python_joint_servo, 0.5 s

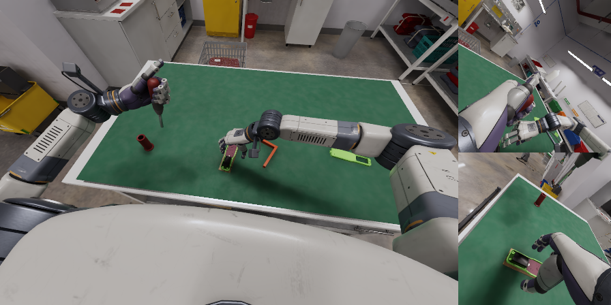R joints 70 29 -96 106 71 -43 2, 433 42 102, -6 2 -100, 22 98 0, 72, tips 15 3 124, 24 88 125, 6 91 125, -10 41 66, -21 39 60. L joints -6 60 7 116 140 -44 18, 446 224 369, -16 -99 0, -99 16 0, 0, tips 65 -96 79, 21 -37 78, 5 -32 71, -11 -28 63, -28 -41 74. Torso joints 721. Base. Head 9 60. Camera 116 11 656, 49 7 -87, 15 -99 0
right.servo_j([1.225, 0.506, -1.668, 1.841, 1.246, -0.751, 0.029])
right.gripper.move(0.072)
right.move_thumb(0.015, 0.003, 0.124)
right.move_index(0.024, 0.088, 0.125)
right.move_middle(0.006, 0.091, 0.125)
right.move_ring(-0.010, 0.041, 0.066)
right.move_little(-0.021, 0.039, 0.060)
left.servo_j([-0.109, 1.051, 0.123, 2.028, 2.440, -0.768, 0.312])
left.gripper.move(0.000)
left.move_thumb(0.065, -0.096, 0.079)
left.move_index(0.021, -0.037, 0.078)
left.move_middle(0.005, -0.032, 0.071)
left.move_ring(-0.011, -0.028, 0.063)
left.move_little(-0.028, -0.041, 0.074)
torso.move(0.721)
base.move(0.000, 0.000, 0.000)
head.move(0.151, 1.047)

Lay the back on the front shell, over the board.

right.servo_j([1.175, 0.794, -1.640, 1.966, 1.077, -0.716, 0.237])
right.gripper.move(0.066)
right.move_thumb(0.015, 0.007, 0.124)
right.move_index(0.024, 0.087, 0.125)
right.move_middle(0.006, 0.088, 0.125)
right.move_ring(-0.010, 0.040, 0.066)
left.servo_j([-0.110, 1.053, 0.123, 2.028, 2.437, -0.767, 0.311])
left.move_thumb(0.064, -0.096, 0.080)
left.move_index(0.021, -0.038, 0.074)
left.move_middle(0.005, -0.033, 0.066)
left.move_ring(-0.011, -0.028, 0.061)
left.move_little(-0.028, -0.042, 0.072)
torso.move(0.723)
head.move(0.148, 1.046)
